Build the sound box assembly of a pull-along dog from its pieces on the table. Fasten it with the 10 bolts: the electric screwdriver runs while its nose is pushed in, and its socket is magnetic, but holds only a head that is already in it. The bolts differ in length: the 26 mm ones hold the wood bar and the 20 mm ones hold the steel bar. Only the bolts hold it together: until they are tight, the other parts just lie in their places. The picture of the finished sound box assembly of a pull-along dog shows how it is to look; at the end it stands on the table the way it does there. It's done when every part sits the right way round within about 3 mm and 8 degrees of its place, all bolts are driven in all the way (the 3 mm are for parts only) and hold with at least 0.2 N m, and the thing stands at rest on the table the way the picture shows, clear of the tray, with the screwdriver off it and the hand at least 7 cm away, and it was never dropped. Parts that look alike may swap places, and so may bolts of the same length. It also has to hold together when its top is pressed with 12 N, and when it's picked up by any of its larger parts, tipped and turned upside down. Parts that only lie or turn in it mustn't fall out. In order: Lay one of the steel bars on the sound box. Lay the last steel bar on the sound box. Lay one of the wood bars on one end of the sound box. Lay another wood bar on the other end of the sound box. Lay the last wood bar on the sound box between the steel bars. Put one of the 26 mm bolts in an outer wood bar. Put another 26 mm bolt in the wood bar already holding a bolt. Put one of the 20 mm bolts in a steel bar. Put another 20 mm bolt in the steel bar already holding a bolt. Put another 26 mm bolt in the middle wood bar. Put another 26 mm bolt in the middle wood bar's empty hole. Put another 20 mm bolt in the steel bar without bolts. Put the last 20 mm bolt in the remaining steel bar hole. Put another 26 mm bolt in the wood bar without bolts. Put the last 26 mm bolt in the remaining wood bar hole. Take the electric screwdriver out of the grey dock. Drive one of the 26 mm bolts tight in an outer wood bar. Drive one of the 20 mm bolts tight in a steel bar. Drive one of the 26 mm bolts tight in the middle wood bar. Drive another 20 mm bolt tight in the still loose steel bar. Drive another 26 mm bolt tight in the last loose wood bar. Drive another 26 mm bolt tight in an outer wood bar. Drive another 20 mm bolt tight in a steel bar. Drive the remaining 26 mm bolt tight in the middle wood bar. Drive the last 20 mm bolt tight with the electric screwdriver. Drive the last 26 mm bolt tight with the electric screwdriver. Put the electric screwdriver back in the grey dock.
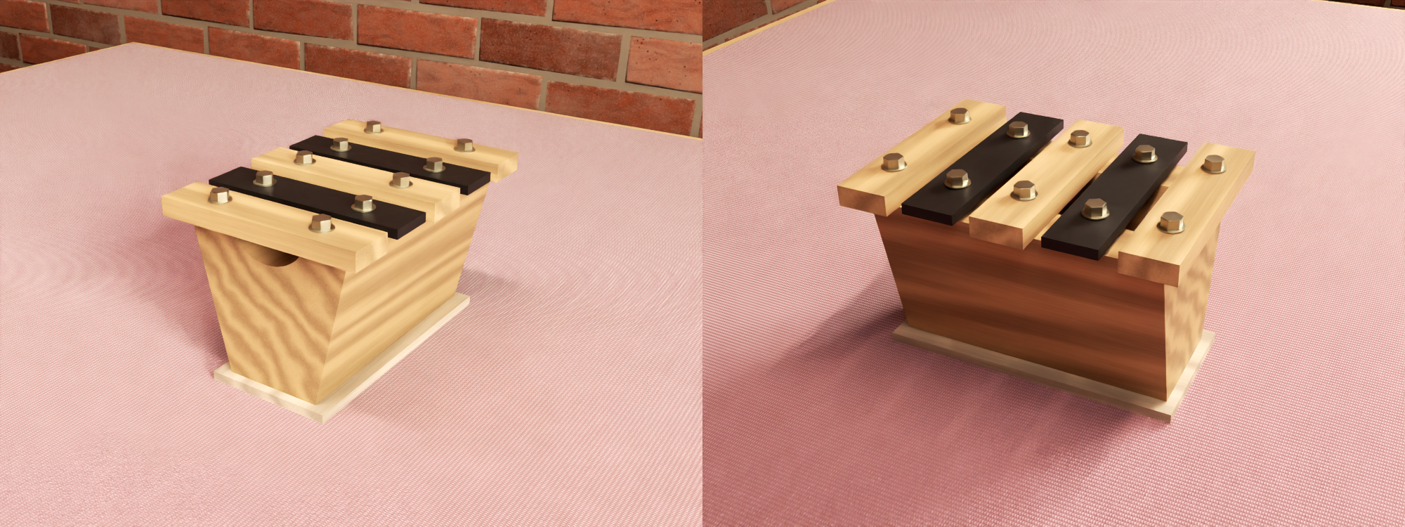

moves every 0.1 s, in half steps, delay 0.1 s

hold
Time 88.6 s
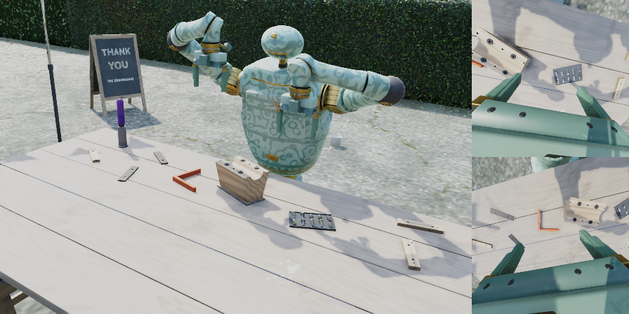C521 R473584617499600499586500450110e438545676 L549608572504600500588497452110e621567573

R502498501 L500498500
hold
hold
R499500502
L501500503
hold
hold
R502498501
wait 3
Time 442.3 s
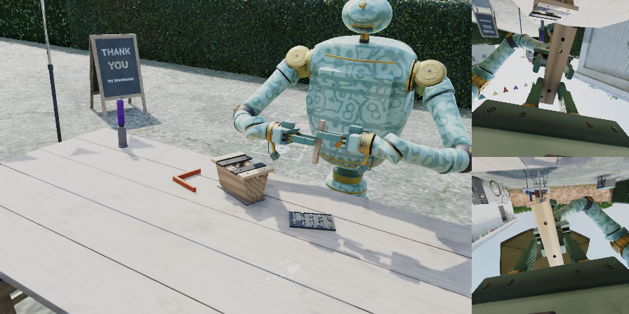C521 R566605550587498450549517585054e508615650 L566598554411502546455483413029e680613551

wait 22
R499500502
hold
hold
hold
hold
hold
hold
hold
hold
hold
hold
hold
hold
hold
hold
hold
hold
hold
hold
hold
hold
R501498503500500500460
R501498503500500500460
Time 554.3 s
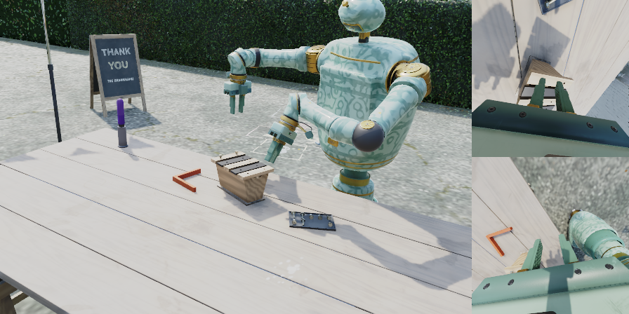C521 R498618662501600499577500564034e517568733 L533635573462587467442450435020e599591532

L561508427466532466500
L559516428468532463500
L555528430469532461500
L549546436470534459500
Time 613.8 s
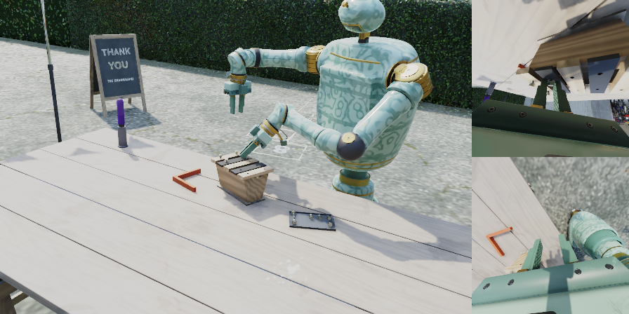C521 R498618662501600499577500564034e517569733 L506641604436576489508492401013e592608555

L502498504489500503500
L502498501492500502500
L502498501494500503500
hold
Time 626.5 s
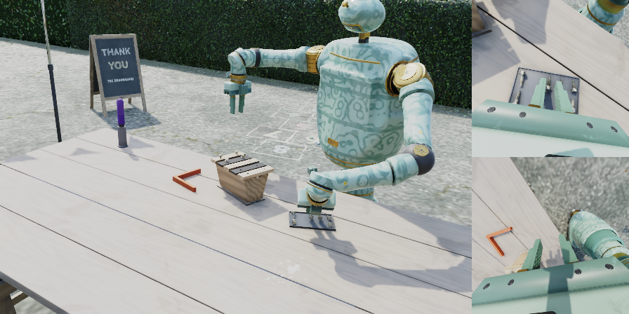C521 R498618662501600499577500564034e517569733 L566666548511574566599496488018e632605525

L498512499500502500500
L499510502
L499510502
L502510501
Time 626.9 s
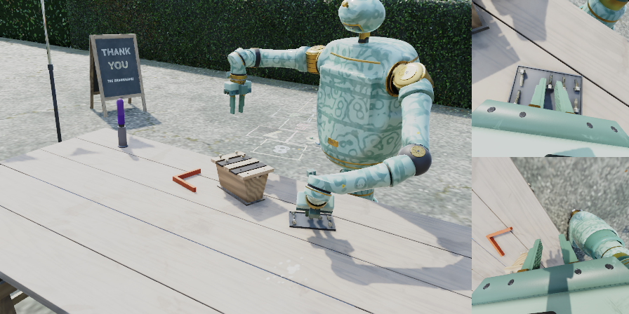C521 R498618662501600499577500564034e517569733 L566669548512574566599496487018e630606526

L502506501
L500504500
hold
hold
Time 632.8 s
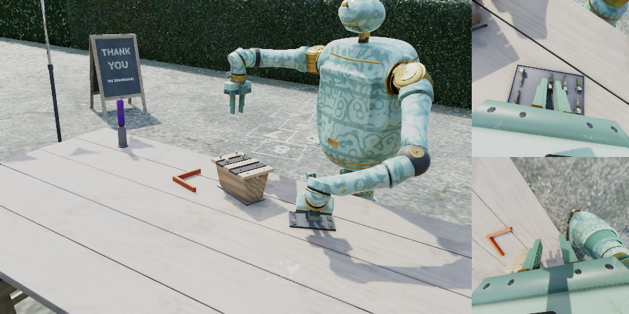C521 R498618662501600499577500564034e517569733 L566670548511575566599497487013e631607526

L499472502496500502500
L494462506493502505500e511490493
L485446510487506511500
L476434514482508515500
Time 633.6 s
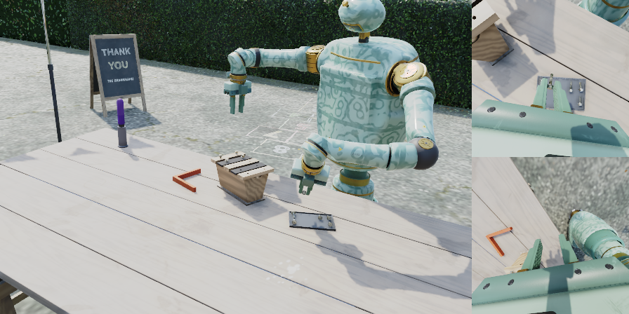C521 R498618662501600499577500564034e517568733 L556645552499591542596512476013e631597520

L452430523464514523500
L445442530464514523500e442486508
L435456536463514520500
L428468544463514520500
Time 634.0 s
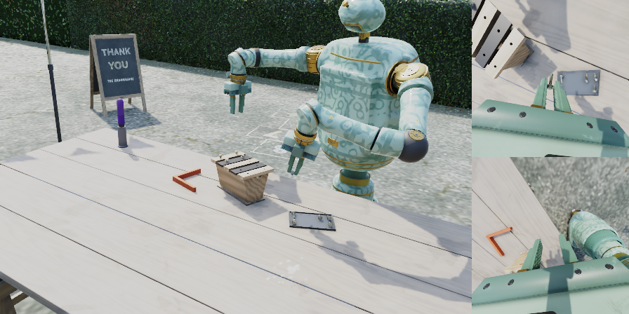C521 R498618662501600499577500564034e517569733 L544633558488598517591518463013e619594522

L421484548461514519500
L420496553461514519500
L416498553459514518500e413506565
L414496552460514516500
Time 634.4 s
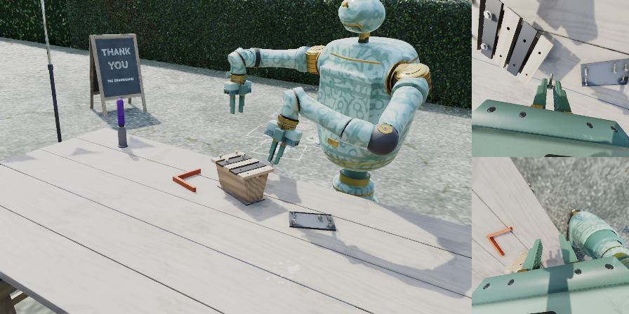C521 R498618662501600499577500564034e517569733 L527630569476597491584516448013e601593532

L416494548459514515500
L419494547459514515500
L424496546461512512500
L433502544463512511500
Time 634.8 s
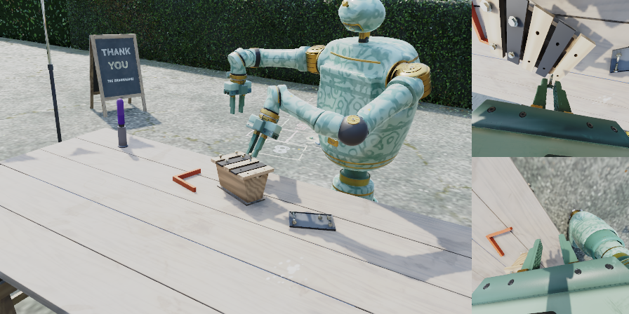C521 R498618662501600499577500564034e517568733 L509629579465588467577507437013e585591548

L447508536469510510500
L460516528477508507500
L474522517486504504500
L485524510492502502500
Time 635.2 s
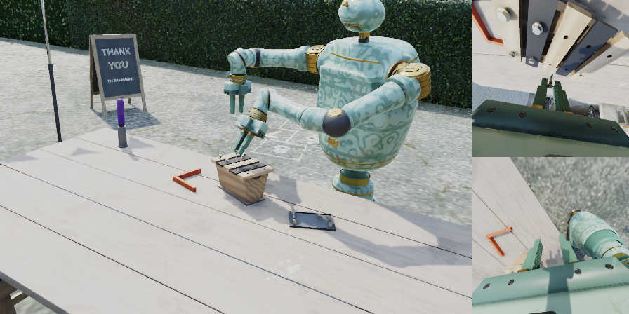C521 R498618662501600499577500564034e517568733 L500631584459579454574499433013e579591558

L496522502
L502516501
hold
hold
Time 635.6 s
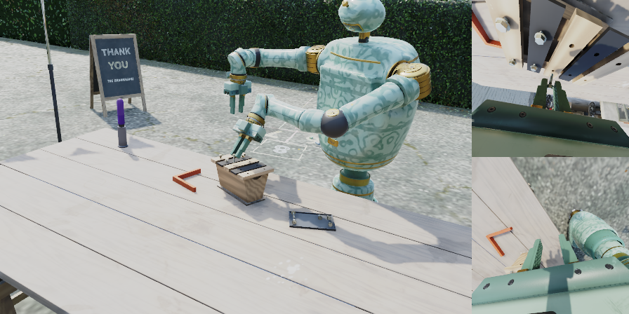C521 R498618662501600499577500564034e517568733 L499635585458577453574498432013e578592561

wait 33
L500500500
L501504498
L501506498
L501506498
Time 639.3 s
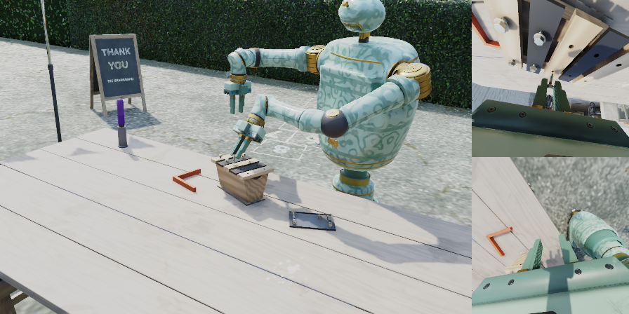C521 R498618662501600499577500564034e517568733 L499635585458578453574498432013e579593561

L501504498
L501504498
hold
L502502501
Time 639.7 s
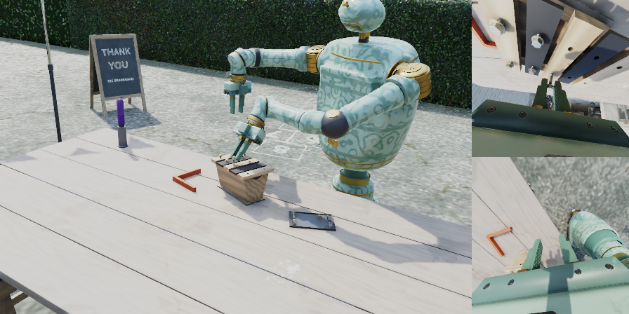C521 R498618662501600499577500564034e517568733 L499637585458578453574498432013e579593561

L502504501
L502504501
L502504501
L503506499
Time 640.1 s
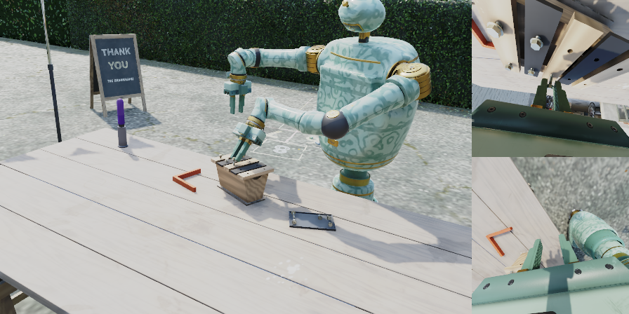C521 R498618662501600499577500564034e517568733 L499637585458578453574498432013e579593561

L503508499
L503508499
L503508499
L501508498
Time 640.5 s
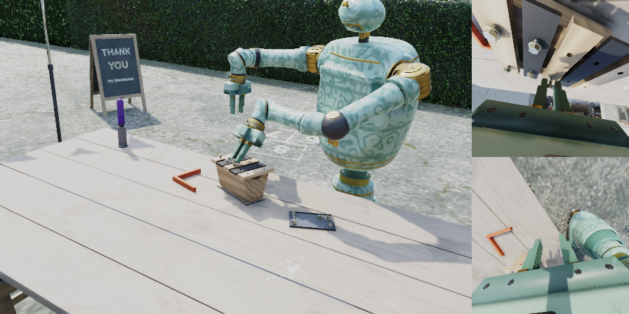C521 R498618662501600499577500564034e517568733 L499639585458577453574498432013e579594561

L501506498
hold
hold
hold
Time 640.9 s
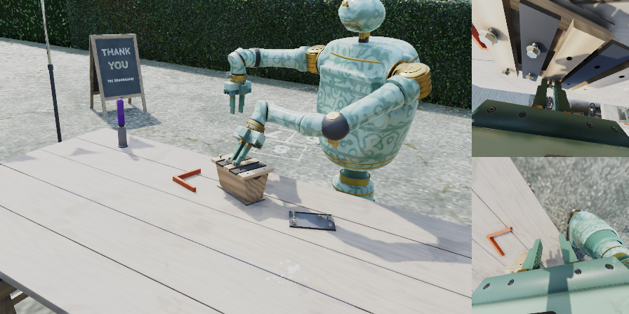C521 R498618662501600499577500564034e517568733 L499640584458578453573498432013e579595561

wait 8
L503500499500500500514
L503500499500500500506
hold
hold
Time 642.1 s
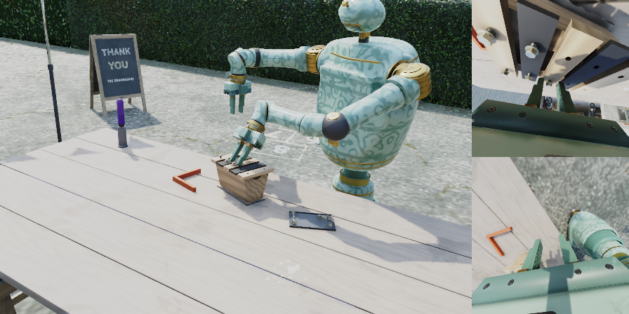C521 R498618662501600499577500564034e517568733 L499640584458578453573498432019e580595561

hold
hold
L500498500
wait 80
L502498501500500500504
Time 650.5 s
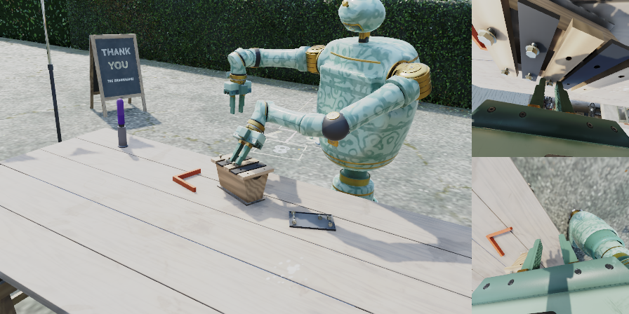C521 R498618662501600499577500564034e517568733 L499640584458578453573498432019e579595561

L502494501
L503490502500500500497
L511482502503500499500
L519476499506498497500
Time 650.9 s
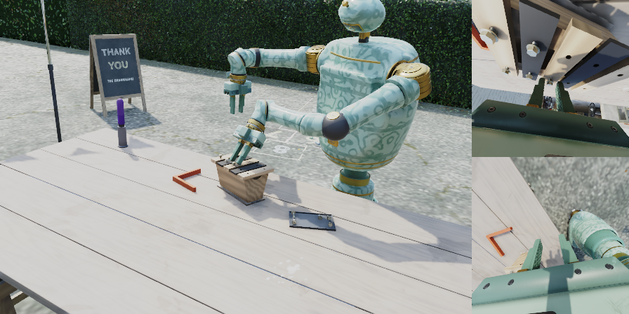C521 R498618662501600499577500564034e517568733 L500639585458578453573498432020e580594561

L532476489515496497500
L547478479524494495500e528498444
L567486465530490492500
L581492457538486490500
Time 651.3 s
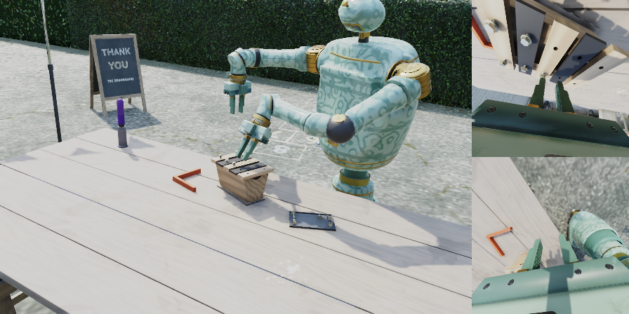C521 R498618662501600499577500564034e517568733 L508634582462584463575505435020e586594550

L589500450542484488500
L591504447543484486500
L590506449544484484500
L589504450545484482500
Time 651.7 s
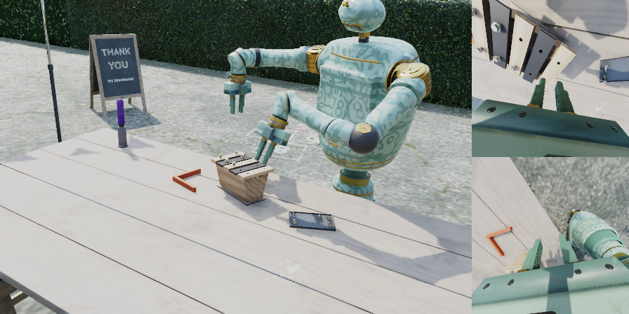C521 R498618662501600499577500564034e517568733 L526634571472595486583517447020e603597533

L591504451543484481500
L593504452543484481500
L589510455543484479500
L583520458542484476500
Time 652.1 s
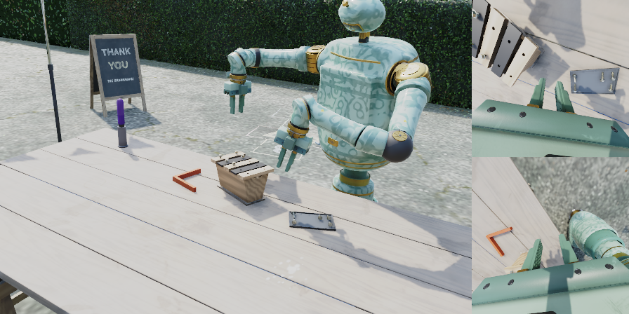C521 R498618662501600499577500564034e517568733 L545635561484598514590521462020e623595522

L573536462542484476500
L568550463542484476500
L563564467540484475500
L558572472537484473500
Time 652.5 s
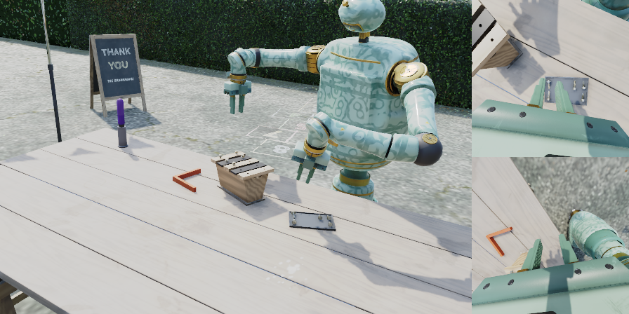C521 R498618662501600499577500564034e517568733 L560644553497591541597513478020e637596519

L553574478533488475500
L546568481529490478500
L537560485522492483500
L526548487514494488500
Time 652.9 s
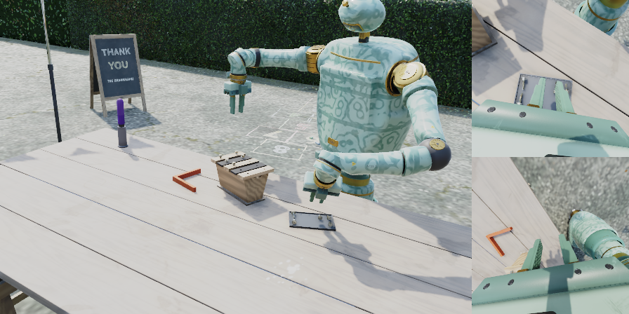C521 R498618662501600499577500564034e517568733 L571659549507578562599500489020e641601521

L513534494509496493500
L504518498e498516508
L500508500
hold
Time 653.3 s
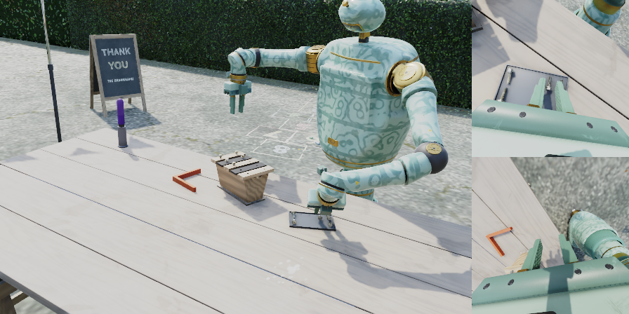C521 R498618662501600499577500564034e517569733 L573666548508574567600497491020e640604523

hold
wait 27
L502500501
L502502501500502500500
L503504499
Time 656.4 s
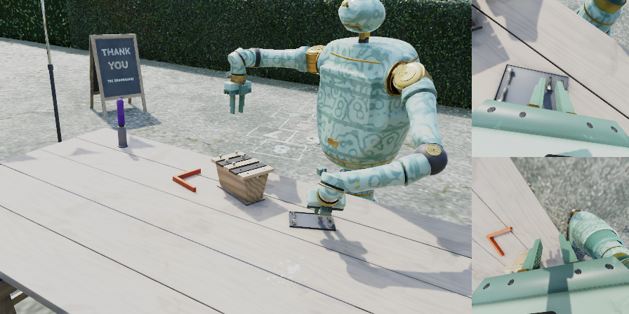C521 R498618662501600499577500564034e517569733 L573666548509575566600497491020e640604523

L500506500
L500508500
L500510500
L501512498
